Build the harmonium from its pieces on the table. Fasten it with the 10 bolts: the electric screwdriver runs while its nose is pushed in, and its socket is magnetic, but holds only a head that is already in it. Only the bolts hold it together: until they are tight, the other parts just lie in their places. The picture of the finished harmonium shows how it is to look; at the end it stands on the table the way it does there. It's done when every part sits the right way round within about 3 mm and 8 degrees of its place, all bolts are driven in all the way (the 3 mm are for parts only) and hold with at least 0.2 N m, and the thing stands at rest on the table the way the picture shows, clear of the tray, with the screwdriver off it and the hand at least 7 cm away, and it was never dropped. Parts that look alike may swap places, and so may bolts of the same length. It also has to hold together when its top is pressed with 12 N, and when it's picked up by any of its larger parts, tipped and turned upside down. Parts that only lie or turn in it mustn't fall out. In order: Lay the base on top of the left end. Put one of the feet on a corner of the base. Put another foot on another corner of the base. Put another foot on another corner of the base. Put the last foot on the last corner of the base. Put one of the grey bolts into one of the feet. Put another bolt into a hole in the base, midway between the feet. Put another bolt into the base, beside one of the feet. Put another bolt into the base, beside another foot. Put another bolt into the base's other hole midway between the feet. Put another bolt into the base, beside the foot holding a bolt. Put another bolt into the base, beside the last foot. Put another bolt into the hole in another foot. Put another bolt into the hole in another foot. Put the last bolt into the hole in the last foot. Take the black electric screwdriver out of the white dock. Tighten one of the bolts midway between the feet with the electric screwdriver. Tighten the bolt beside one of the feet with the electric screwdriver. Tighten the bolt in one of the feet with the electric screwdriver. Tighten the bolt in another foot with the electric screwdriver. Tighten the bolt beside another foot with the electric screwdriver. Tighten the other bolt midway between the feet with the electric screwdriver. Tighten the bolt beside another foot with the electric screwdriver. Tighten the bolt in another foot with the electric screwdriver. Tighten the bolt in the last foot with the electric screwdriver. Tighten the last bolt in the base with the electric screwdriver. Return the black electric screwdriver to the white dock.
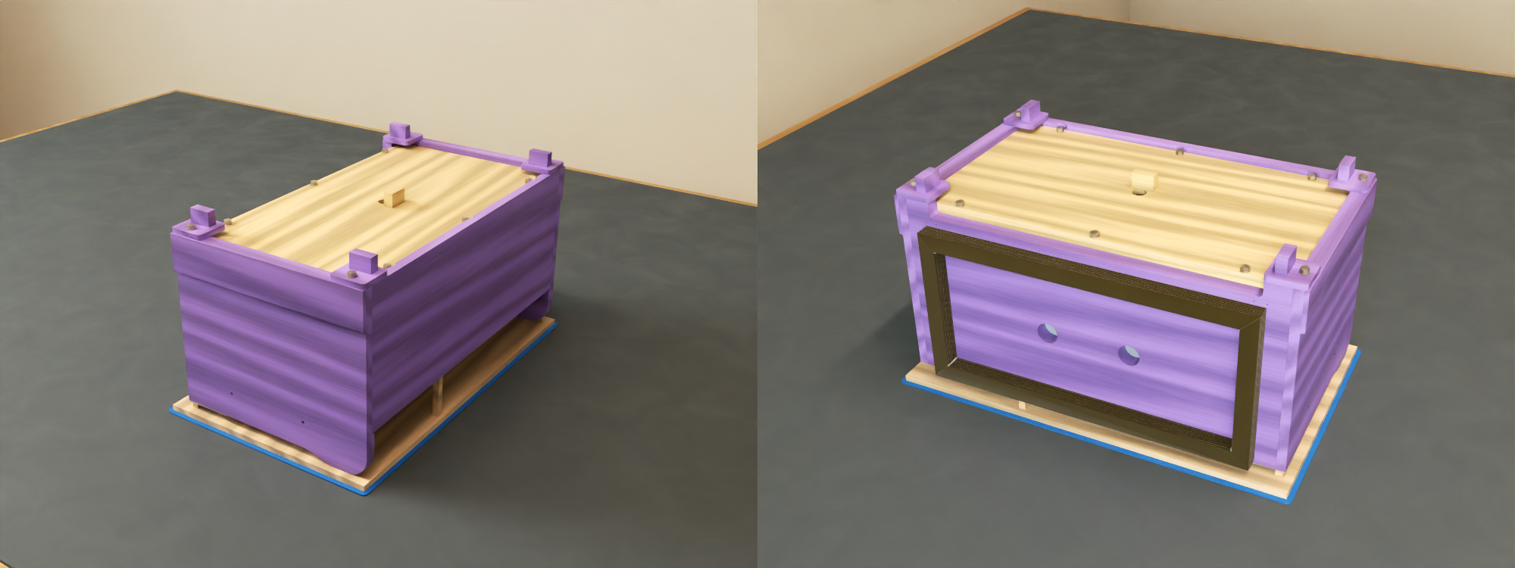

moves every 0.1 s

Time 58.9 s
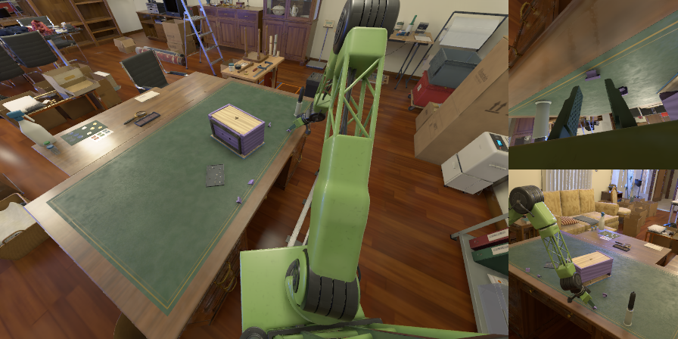C550 R565676490466581547420502440039e575529397 E495550

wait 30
R499504502
R498509504
R496514505
R496514505
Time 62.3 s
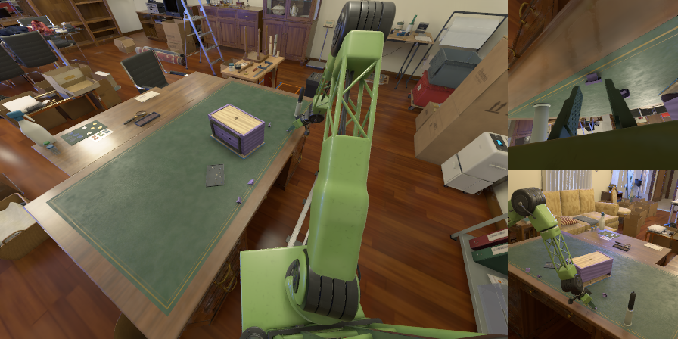C550 R565680491466581547420502440039e574532399 E495550

R497512503
R499510501
R500507500
R500505500
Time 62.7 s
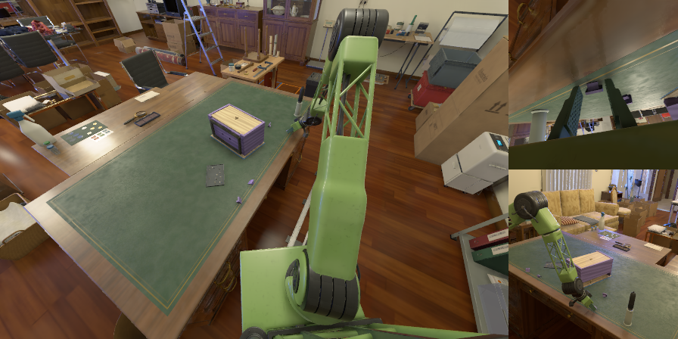C550 R564684492466581547420502440039e574535402 E495550

hold
hold
R500500500500500500461
hold
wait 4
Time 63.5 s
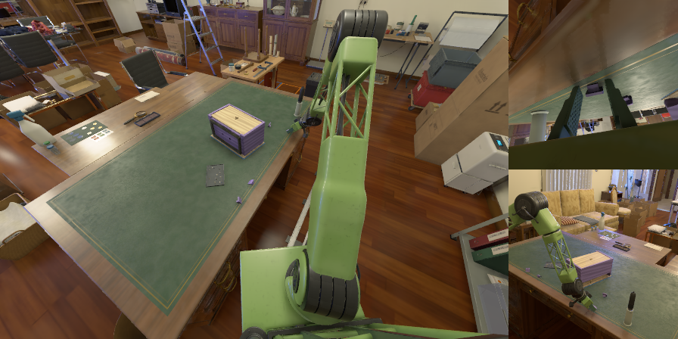C550 R564685492466581547420502440039e574536402 E495550

hold
hold
hold
hold
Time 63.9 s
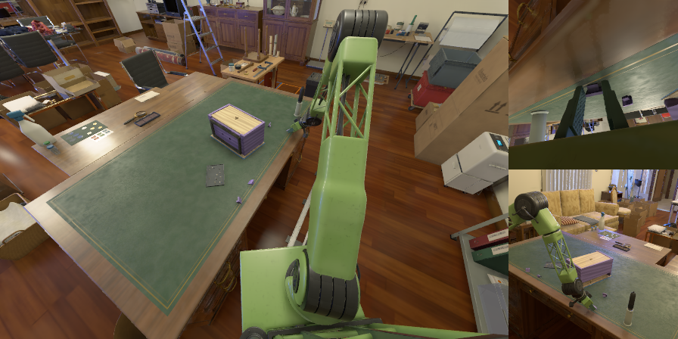C550 R564685492466581547420502440028e574536402 E495550

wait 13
R500499500
R500494500
R500490500499499498500
R500489499497496494500
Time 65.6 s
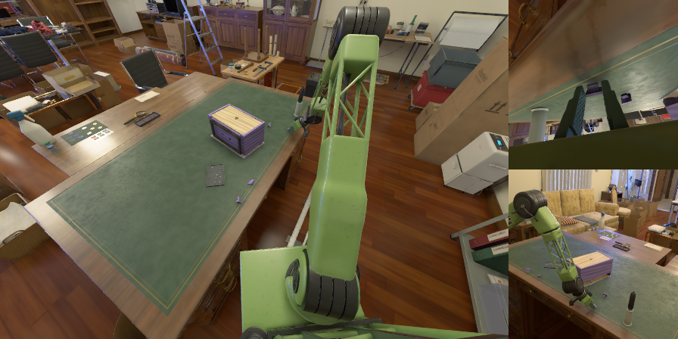C550 R564682492468583546421503439028e574534401 E495550

R500491499496493491500
R501494499496492489500
R501496500496493489500
R500497500495493489500
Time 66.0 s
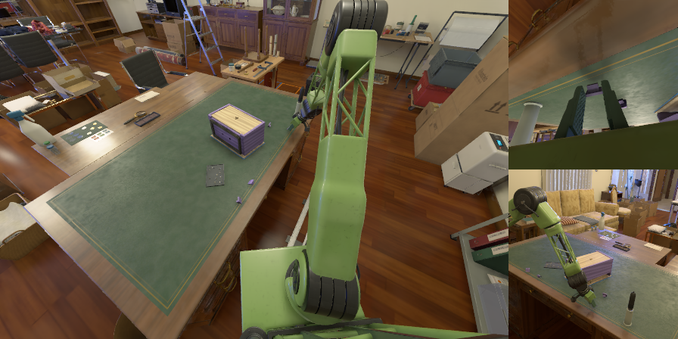C550 R563679492476590538430511430028e570531399 E495550

R501497500495492488500
R501497500496492488500
R501498499496493489500
R500499500495493489500
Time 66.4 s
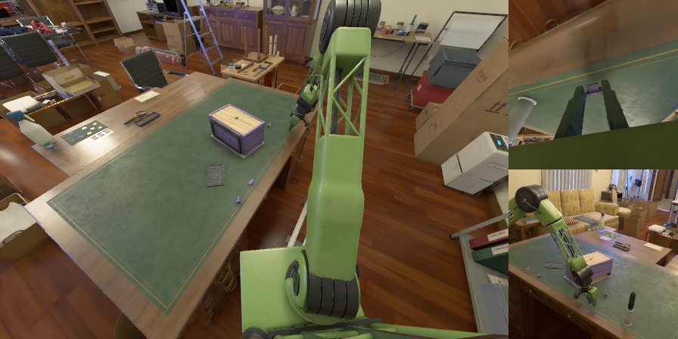C550 R563678492488595530440517422028e565529399 E495550

R500499500495492488500
R501499499495491487500
R501498499495491487500
R501499500495491487500
